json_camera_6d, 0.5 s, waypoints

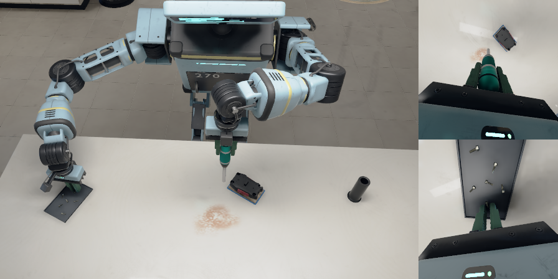R -483 175 1225, 1 63 78, -99 -12 11, 9. L 47 32 985, 0 63 78, 100 4 -4, 32. Base. Camera 1073, 0 -63 -78
{"right": {"position": [-0.483, 0.175, 1.225], "rotation": [-0.163, 0.767, -0.620, -0.987, -0.122, 0.109], "gripper": 0.009}, "left": {"position": [0.047, 0.032, 0.985], "rotation": [0.055, -0.776, 0.629, 0.998, 0.040, -0.037], "gripper": 0.032}, "base": [0.000, 0.000, 0.000]}

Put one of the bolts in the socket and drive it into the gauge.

{"right": {"position": [-0.483, 0.174, 1.225], "rotation": [-0.163, 0.767, -0.620, -0.987, -0.122, 0.109], "gripper": 0.007}, "left": {"position": [0.047, 0.031, 0.985], "rotation": [0.055, -0.776, 0.629, 0.998, 0.041, -0.037], "gripper": 0.000}, "base": [0.000, 0.000, 0.000]}
